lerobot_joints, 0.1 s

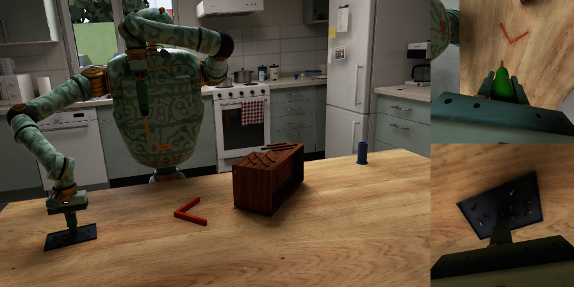R joints 76 52 -98 88 -125 76 18, 479 -321 15, 0 0 -100, 3 -100 0, 0. L joints 116 1 -82 79 -117 126 -53, 433 -54 401, 0 0 -100, 100 0 0, 35. Torso joints 321. Base. Camera 1479 -29 538, -94 18 -28, 20 98 -7
{"right_j1.pos": 75.7, "right_j2.pos": 51.6, "right_j3.pos": -98.3, "right_j4.pos": 88.4, "right_j5.pos": -125.3, "right_j6.pos": 76.0, "right_j7.pos": 18.3, "right_grip.pos": 0, "left_j1.pos": 116.5, "left_j2.pos": 1.2, "left_j3.pos": -82.1, "left_j4.pos": 79.5, "left_j5.pos": -117.1, "left_j6.pos": 126.3, "left_j7.pos": -53.3, "left_grip.pos": 31, "t1.pos": 320.8, "forward.pos": 0.0, "left.pos": 0.0, "turn_left.pos": 0.0}

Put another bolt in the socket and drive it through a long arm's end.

{"right_j1.pos": 75.6, "right_j2.pos": 51.7, "right_j3.pos": -98.4, "right_j4.pos": 88.4, "right_j5.pos": -125.3, "right_j6.pos": 75.9, "right_j7.pos": 18.3, "right_grip.pos": 10, "left_j1.pos": 116.6, "left_j2.pos": 1.2, "left_j3.pos": -82.1, "left_j4.pos": 79.3, "left_j5.pos": -117.1, "left_j6.pos": 126.4, "left_j7.pos": -53.5, "left_grip.pos": 22, "t1.pos": 320.8, "forward.pos": 0.0, "left.pos": 0.0, "turn_left.pos": 0.0}
